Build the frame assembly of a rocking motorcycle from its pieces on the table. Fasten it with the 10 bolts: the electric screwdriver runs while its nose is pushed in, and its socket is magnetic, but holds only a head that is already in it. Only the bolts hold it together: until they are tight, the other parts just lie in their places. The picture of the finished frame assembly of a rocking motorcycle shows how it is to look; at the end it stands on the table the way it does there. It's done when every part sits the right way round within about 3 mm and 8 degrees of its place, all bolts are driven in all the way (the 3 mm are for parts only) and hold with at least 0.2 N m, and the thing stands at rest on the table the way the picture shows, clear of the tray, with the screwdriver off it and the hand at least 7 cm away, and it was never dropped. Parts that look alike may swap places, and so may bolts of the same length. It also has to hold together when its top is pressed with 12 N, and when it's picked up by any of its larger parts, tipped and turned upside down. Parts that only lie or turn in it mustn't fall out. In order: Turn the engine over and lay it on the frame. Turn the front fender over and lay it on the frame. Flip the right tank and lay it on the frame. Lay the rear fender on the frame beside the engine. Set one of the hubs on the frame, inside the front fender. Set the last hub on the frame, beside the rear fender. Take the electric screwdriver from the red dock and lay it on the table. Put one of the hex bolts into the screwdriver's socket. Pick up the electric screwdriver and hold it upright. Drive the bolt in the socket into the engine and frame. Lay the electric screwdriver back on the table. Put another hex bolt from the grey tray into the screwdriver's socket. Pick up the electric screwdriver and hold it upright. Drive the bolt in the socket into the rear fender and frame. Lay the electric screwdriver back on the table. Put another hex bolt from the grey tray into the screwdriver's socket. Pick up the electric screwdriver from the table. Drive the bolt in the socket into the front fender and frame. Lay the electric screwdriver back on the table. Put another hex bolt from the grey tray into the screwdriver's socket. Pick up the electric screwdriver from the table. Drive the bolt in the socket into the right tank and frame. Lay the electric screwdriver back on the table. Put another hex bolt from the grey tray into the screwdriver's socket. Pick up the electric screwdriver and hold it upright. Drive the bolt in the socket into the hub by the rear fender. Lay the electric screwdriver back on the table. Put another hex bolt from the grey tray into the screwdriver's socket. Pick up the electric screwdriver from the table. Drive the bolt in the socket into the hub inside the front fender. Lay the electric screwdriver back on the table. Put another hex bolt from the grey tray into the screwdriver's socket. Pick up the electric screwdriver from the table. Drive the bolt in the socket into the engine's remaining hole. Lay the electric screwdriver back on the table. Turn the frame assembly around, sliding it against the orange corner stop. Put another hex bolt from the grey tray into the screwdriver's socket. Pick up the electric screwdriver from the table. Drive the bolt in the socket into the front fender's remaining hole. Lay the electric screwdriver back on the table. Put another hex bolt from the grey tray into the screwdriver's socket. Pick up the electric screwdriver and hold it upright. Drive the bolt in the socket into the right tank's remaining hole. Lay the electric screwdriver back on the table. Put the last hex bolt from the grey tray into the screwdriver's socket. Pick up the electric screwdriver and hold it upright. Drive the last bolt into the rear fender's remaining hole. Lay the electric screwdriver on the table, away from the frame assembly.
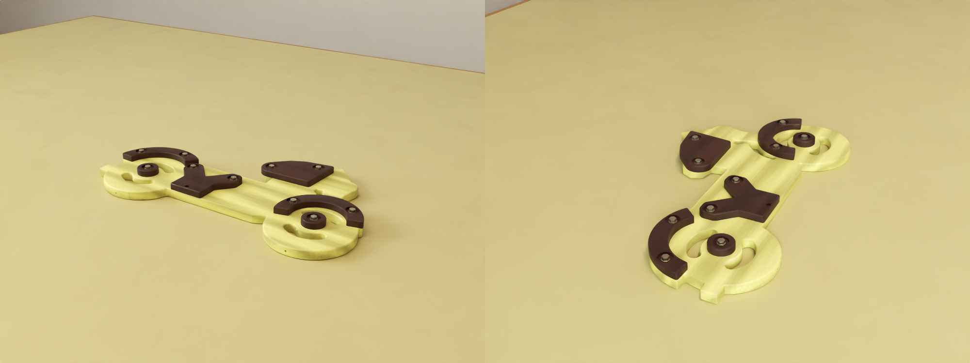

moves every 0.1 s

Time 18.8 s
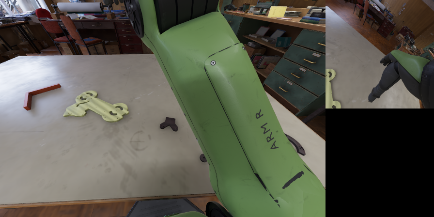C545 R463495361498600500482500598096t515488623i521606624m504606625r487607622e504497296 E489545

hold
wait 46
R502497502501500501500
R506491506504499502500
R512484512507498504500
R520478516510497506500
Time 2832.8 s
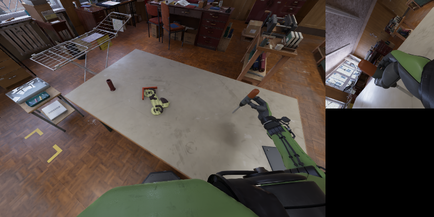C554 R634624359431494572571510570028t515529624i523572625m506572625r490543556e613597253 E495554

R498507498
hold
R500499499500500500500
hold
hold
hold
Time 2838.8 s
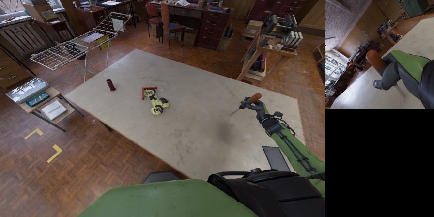C554 R633629361439519577579512560034t515522624i523571625m506572625r490541561e618591247 E495554

R498500501496502497500
R498500501496503497500
R498500501496503496500i500501500
R498500501496503496500
R498499502496503497500
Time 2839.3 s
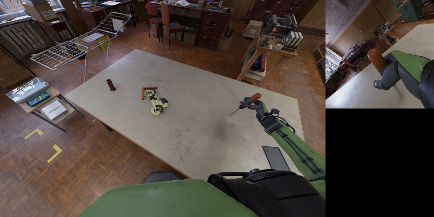C554 R632629362444529578582511556034t515522624i523571625m506571625r490541561e620588246 E495554

R498499502497504498500r500501499
R498500502497504498500
R499500501497504497500
R498500501497504497500
R498501501497504498500
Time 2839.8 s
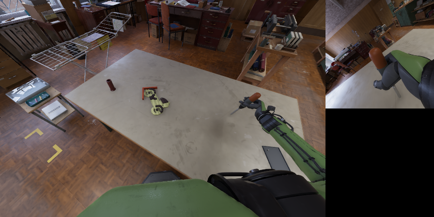C554 R632629363451535579587510549034t515522624i523572625m506571625r490542560e621587246 E495554

R499501501498504498500r500499500
R499500501498504498500
R499500502498505499500
R498500501498505499500
hold
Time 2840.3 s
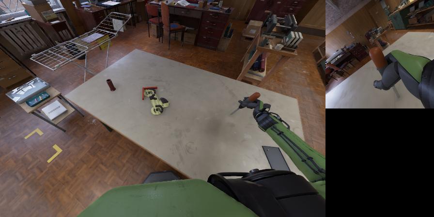C554 R632630363458540582590509541034t515522624i523572625m506571625r490541560e620587246 E495554

hold
Ri500499500m500499500r500499505
Rt500504500i500496500m500496500r500499506
Ri500501500
Ri500501500m500496500
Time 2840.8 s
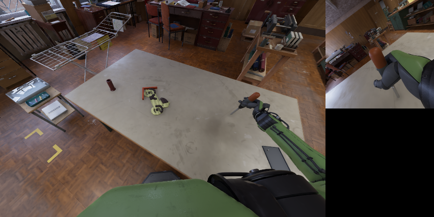C554 R631630363459540582591509541030t515525624i523570625m506569625r490540565e620587246 E495554

Rt500503500m500495500
hold
Rt500503501m500499500
Rt500503500
Rt500503500m500501500
